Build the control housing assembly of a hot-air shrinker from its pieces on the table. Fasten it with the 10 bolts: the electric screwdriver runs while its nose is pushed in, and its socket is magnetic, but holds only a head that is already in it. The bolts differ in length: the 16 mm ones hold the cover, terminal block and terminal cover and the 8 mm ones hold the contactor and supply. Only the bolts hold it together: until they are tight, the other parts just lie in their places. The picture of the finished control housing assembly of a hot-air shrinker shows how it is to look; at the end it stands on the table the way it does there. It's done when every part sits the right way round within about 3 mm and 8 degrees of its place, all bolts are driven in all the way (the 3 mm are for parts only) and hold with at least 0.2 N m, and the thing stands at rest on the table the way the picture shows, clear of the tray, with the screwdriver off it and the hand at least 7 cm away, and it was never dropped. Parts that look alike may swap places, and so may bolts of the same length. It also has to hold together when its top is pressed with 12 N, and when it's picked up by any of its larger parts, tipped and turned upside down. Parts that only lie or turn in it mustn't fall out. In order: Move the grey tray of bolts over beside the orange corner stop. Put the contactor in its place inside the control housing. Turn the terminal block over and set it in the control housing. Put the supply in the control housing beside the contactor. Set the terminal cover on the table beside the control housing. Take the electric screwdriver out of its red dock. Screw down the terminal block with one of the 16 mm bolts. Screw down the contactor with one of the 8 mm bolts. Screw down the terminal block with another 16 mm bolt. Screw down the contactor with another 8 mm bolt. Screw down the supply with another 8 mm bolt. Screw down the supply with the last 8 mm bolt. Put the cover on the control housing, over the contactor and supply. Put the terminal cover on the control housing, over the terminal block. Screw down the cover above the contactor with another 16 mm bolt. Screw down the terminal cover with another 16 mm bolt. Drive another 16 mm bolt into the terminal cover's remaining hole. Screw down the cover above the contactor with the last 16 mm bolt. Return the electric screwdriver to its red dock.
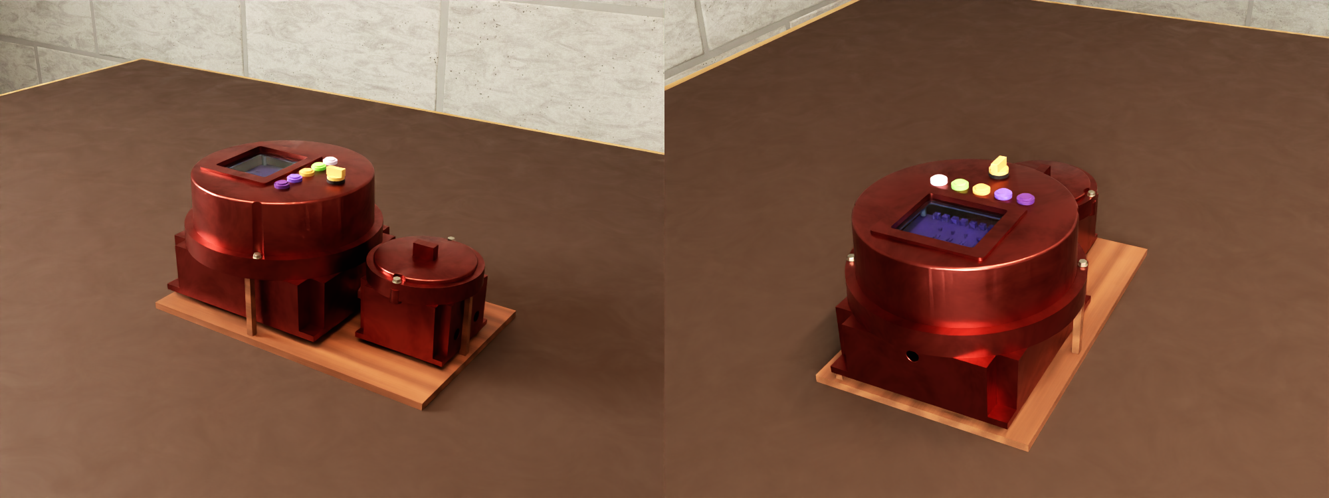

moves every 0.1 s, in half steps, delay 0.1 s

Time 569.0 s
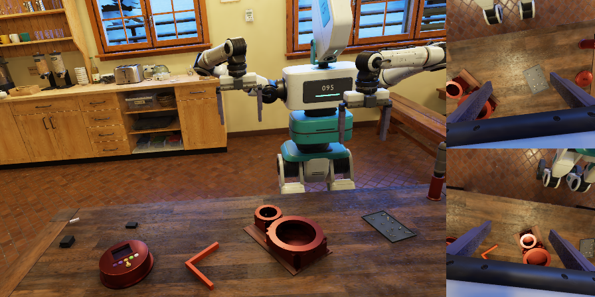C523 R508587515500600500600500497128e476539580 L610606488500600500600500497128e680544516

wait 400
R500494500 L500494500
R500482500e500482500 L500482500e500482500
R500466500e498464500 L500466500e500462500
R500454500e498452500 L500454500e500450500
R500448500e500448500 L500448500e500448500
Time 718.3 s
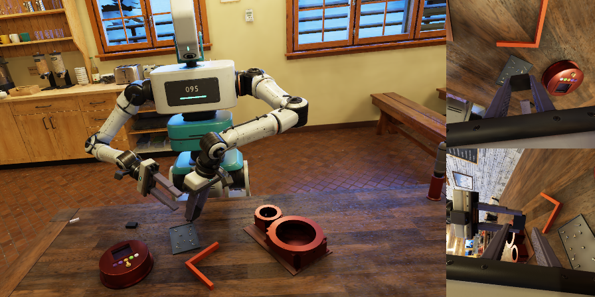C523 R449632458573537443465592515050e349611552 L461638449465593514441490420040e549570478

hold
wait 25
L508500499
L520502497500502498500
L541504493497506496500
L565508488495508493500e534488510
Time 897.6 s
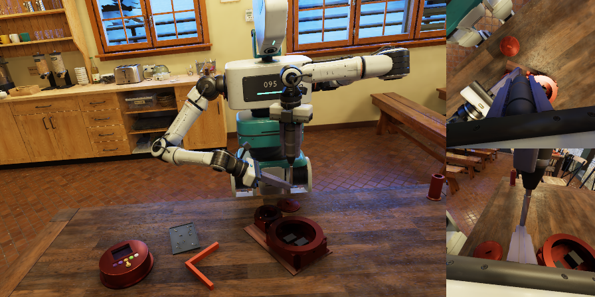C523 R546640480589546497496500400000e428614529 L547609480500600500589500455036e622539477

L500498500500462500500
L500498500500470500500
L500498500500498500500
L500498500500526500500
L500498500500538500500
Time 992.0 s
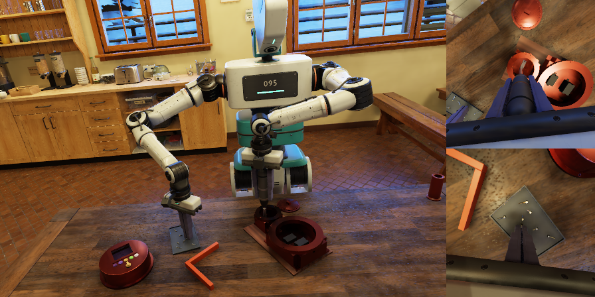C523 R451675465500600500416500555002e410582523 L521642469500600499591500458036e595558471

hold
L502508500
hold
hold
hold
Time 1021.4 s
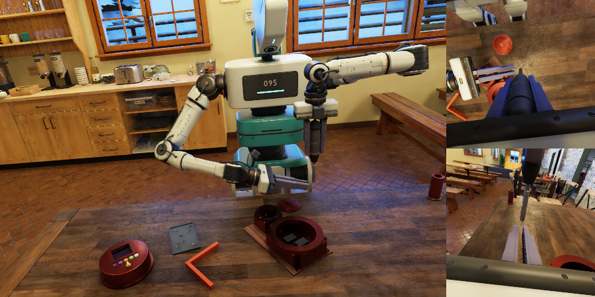C523 R561640480596527497497500400008e433613521 L567608479500600500600500499036e641540486

hold
hold
hold
hold
hold
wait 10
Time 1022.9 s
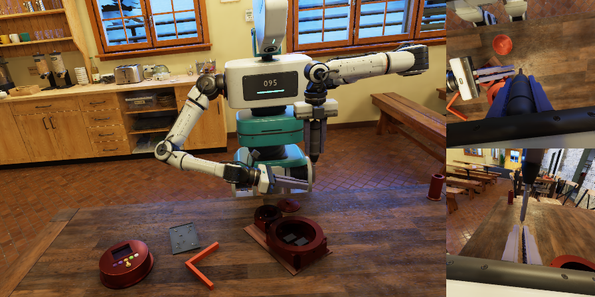C523 R561640480596527497497500400008e433613521 L567608479500600500600500499036e641540486

hold
hold
hold
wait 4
R490500500497500505500 L500494498
R475502498494498509500 L497490496
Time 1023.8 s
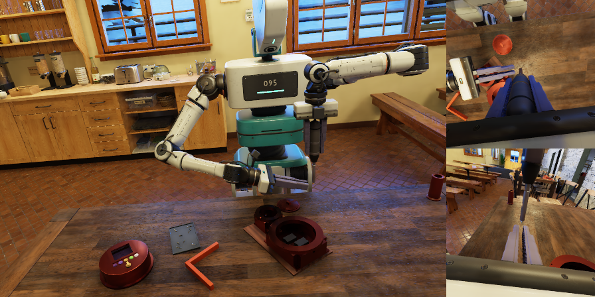C523 R560640480596528497497499400008e432613521 L567608479500600500600500499036e641540486

R455502496487494517500 L489492482500496500500
R432502496480492524500 L477498463500492500500e475492486
R416502495479490528500 L468508445500488500500
R410506494477486532500 L459516430500484498500
R405508490476484535500 L454522421500484498500
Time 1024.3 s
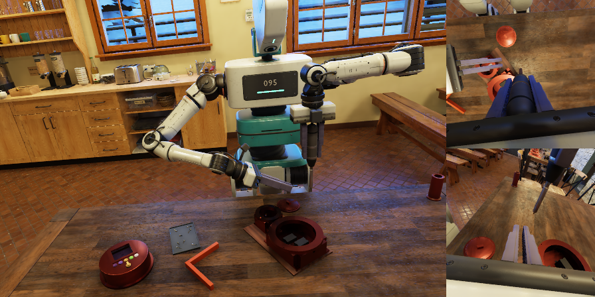C523 R541640478587549497507482402008e420599521 L560609468501600501600499508036e633540481

R401512489476482535500 L449526416498484500500
R397514490478480534500 L448528414498482500500
R397516490478480534500 L448528414498482500500e431516476
R399520490480478534500e475454510 L448526414498482500500
R399522491482476536500 L451528417498482500500
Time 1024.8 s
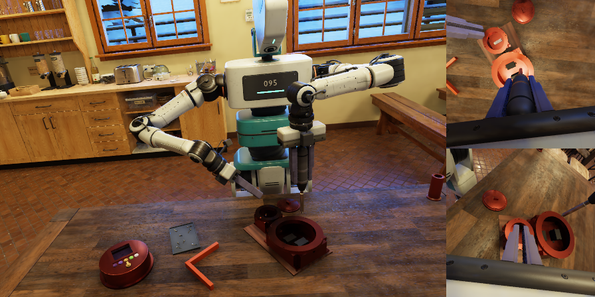C523 R513645475567574498533468411008e411585525 L546617444502600502597498525036e613545474

R399526491484476535500 L459536430498486500500
R399530491484476535500 L468546445496490501500
R399532493486474533500 L480554465496492501500
R401532491488472533500 L491560485
R401532491490472534500 L497554496
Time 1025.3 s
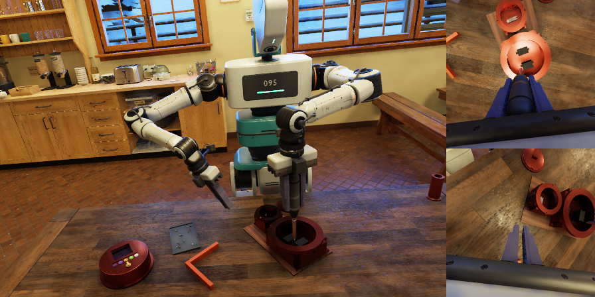C523 R485653473540591499563471428008e407579528 L539631432502600501594498534036e600554471

R401534491492474534500 L500540500e496516499
R403536493494474534500e498494500 L500524500
R405538492495474531500 L500510500
R413538493497476529500
R420538494497478527500
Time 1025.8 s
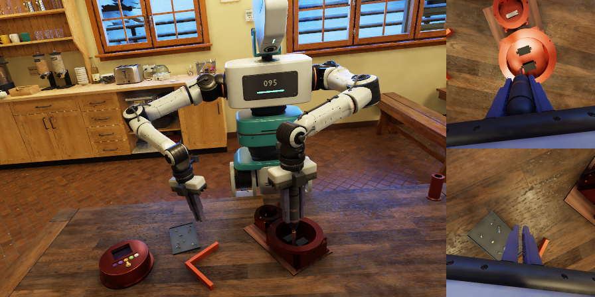C523 R457664470509600500586492450008e407577529 L539638431502600501594498534036e600557471

R440528494498482523500
R459518499499488514500
R480508500499494508500
hold
hold
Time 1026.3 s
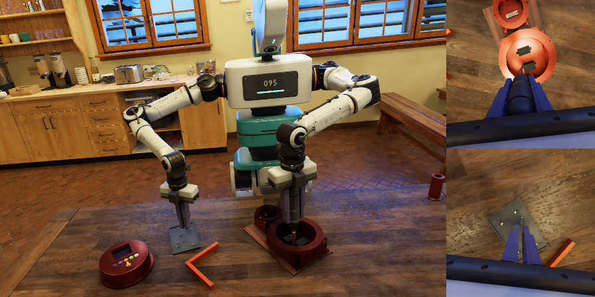C523 R449667470500600500590500457008e407578529 L539638432502600501594498534036e600557471

hold
hold
hold
hold
hold
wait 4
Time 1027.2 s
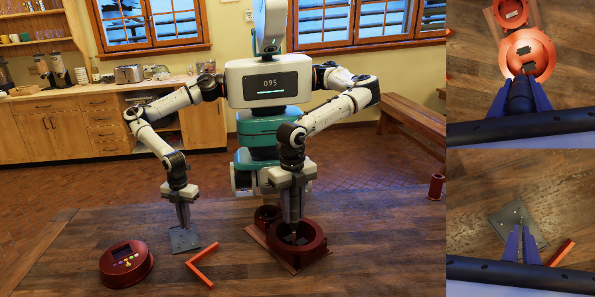C523 R449667470500600500590500457008e407578529 L539638431502600501594498534036e600557471

hold
hold
hold
hold
hold
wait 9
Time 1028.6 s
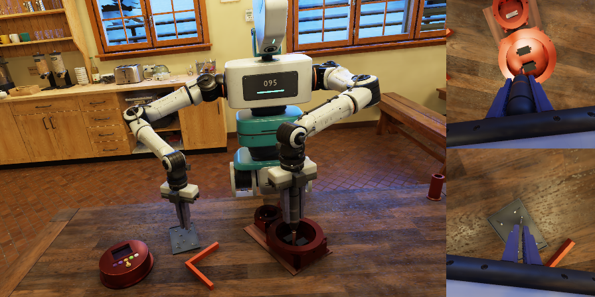C523 R449667470500600500590500457008e407578529 L539638432502600501594498534036e600557471

hold
hold
hold
hold
hold
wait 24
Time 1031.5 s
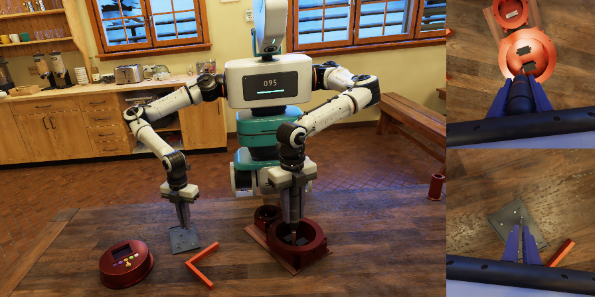C523 R449667470500600500590500457008e407578529 L539638432502600501594498534036e600557471

hold
hold
hold
hold
hold
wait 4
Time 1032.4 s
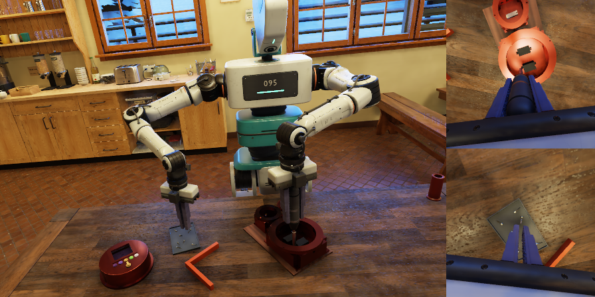C523 R449667470500600500590500457008e407578529 L539638432502600501594498534036e600557471

hold
hold
hold
hold
hold
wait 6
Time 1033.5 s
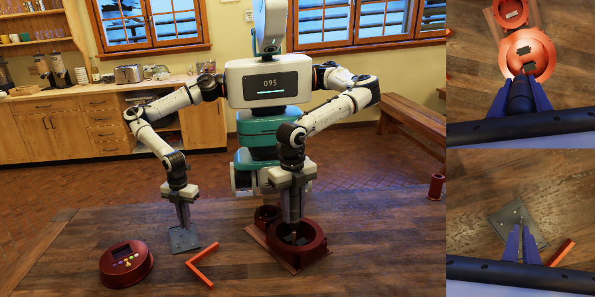C523 R449667470500600500590500457008e407578529 L539638432502600501594498534036e600557471

hold
hold
hold
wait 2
R500504502 L502500502
R501510506 L505504503
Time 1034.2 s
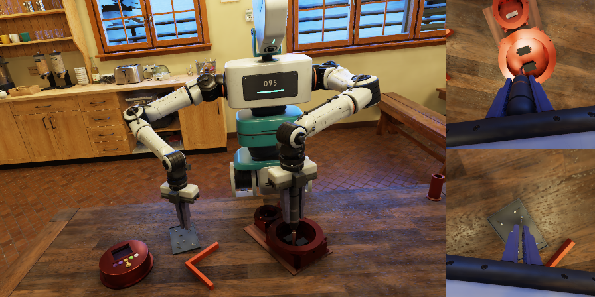C523 R449667470500600500590500457008e407578529 L539638432502600501594498534036e600557471

R503518508 L505506505
R504522509 L505504505
R503522508 L505504503
R503520504 L502504502
R500516502 L500504500
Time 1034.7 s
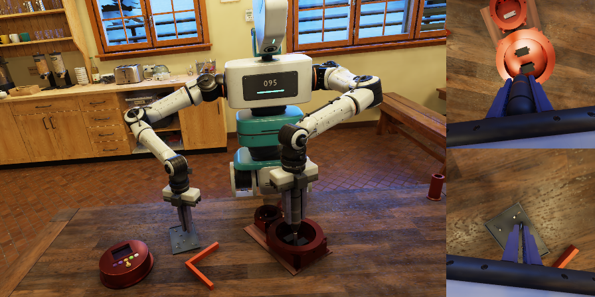C523 R450673472500600500590500457008e408580529 L540640433502600500594498534036e602558471

R500512500 L500504500
R500508500 L498506500
R500506500500498500492 L500506500
L500506500
L500508502
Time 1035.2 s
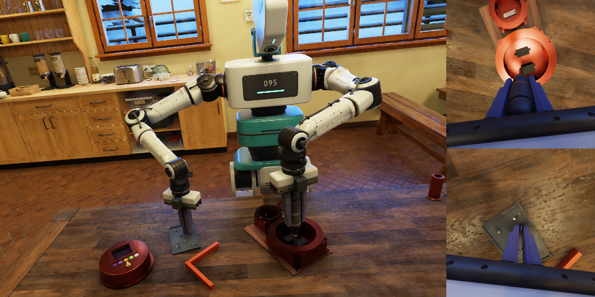C523 R450675472500600500591500458008e408581528 L540642432502600500594498534036e601559471

L500510502
hold
L500506500
hold
hold
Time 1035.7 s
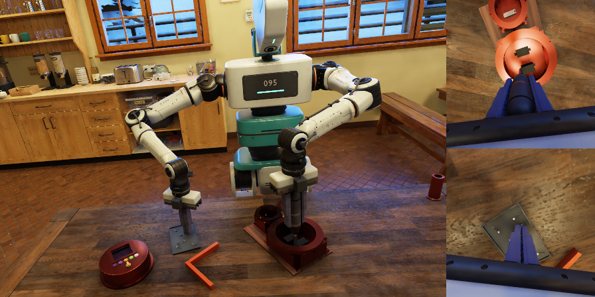C523 R450675472500600500591500458002e408581528 L540642432502600501594498534036e601559471

hold
hold
L500508500
hold
hold
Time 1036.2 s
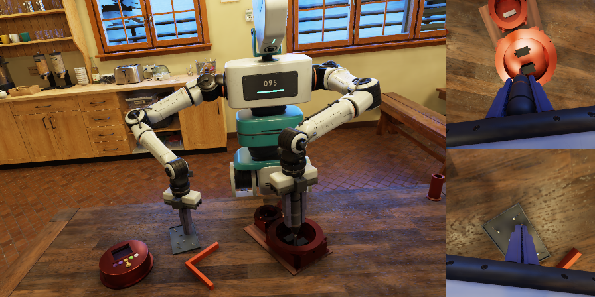C523 R450675472500600500591500458002e408581528 L540642432502600501594498534036e601559471

hold
hold
hold
hold
hold
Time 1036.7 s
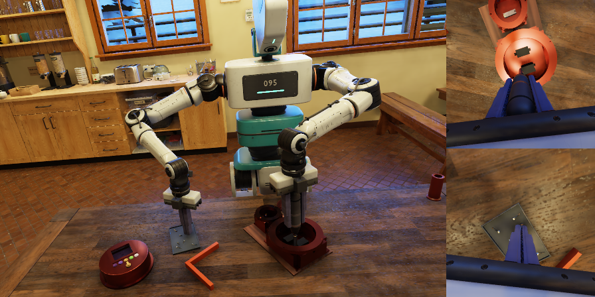C523 R450675472500600500591500458002e408581528 L540642432502600501594498534036e601559471

hold
hold
hold
hold
hold
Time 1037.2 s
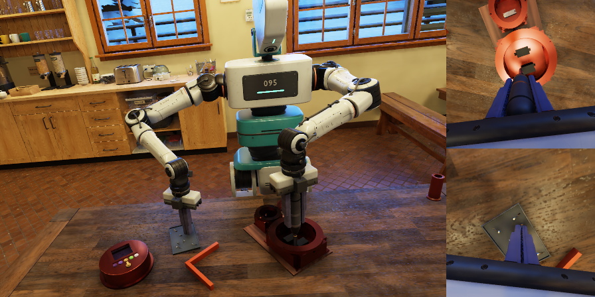C523 R450675472500600500591500458002e408581528 L540642432502600501594498534036e601559471

R500502500
hold
hold
hold
hold
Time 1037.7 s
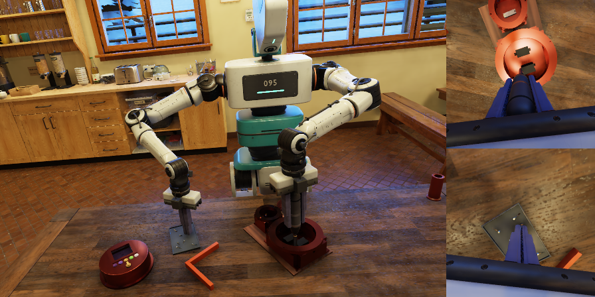C523 R450675472500600500591500458002e408581528 L540642432502600501594498534036e601559471

hold
hold
hold
hold
hold
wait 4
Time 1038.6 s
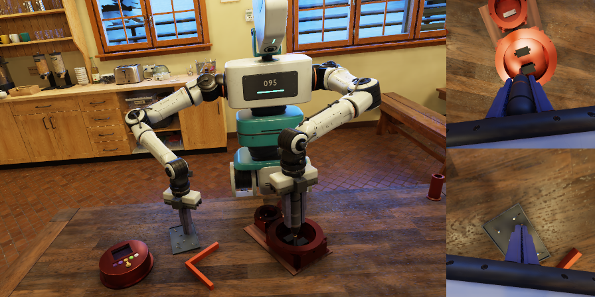C523 R450675472500600500591500458002e408581528 L540642432502600501594498534036e601559471

hold
hold
hold
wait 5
R500500500
R500498500 L502508502
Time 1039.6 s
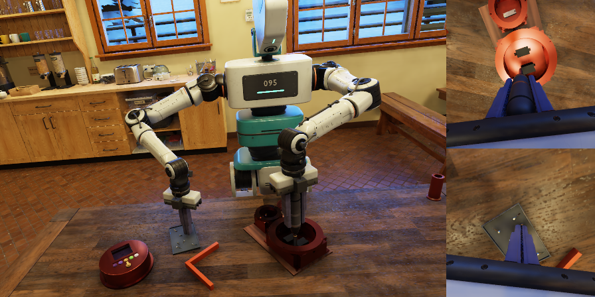C523 R450675472500600500591500458002e408581528 L540642432502600501594498534036e601559471

R500492500 L502510502500500502500
R502478498500502498500
R508464499499504496500
R525454502501506492500
R545452502501512486500
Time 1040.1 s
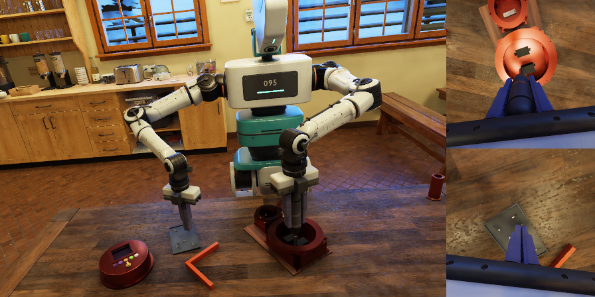C523 R452668472503600499589497455002e407578530 L540643432501600501594499534036e601560471

R565456503502518477500 L500508502
R582458504503522471500
R594462506506524466500
R601464507506526464500 L500508500
R603464506508526464500 L500510500500500500500
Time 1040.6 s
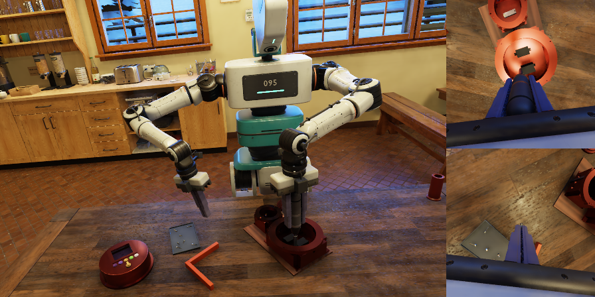C523 R475656474529596499574477437002e407578530 L540643432501600501594499534036e601560471

R603466506510526464500e505506491
R602470504512526463500
R602472504514526463500
R605474506514524463500
R605474508516522463500
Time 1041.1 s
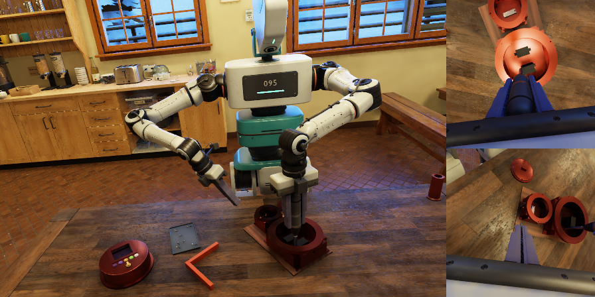C523 R504648475559580499546465419002e409582526 L540643432502600500594498534036e601560471

R603476506518522462500
R600478505520522462500
R603480506522520462500
R603484506522518462500e532548484
R600486505522516464500
